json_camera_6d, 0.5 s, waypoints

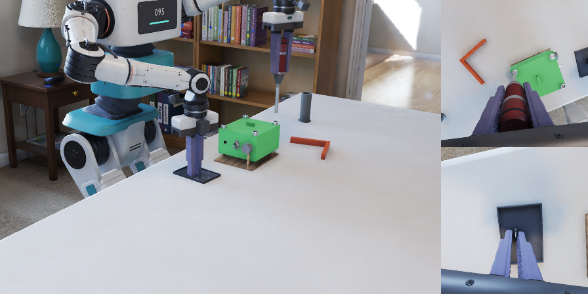R -74 68 1586, -3 94 34, 77 -19 60, 10. L 177 -233 1679, -3 94 34, -74 20 -64, 34. Camera 615, 3 -94 -34
{"right": {"position": [-0.074, 0.068, 1.586], "rotation": [-0.632, -0.284, 0.721, 0.774, -0.190, 0.604], "gripper": 0.010}, "left": {"position": [0.177, -0.233, 1.679], "rotation": [0.670, 0.272, -0.690, -0.741, 0.203, -0.640], "gripper": 0.034}}

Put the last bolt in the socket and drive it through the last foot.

{"right": {"position": [-0.074, 0.070, 1.586], "rotation": [-0.633, -0.284, 0.721, 0.774, -0.190, 0.604], "gripper": 0.000}, "left": {"position": [0.177, -0.234, 1.679], "rotation": [0.671, 0.272, -0.690, -0.741, 0.203, -0.640], "gripper": 0.000}}
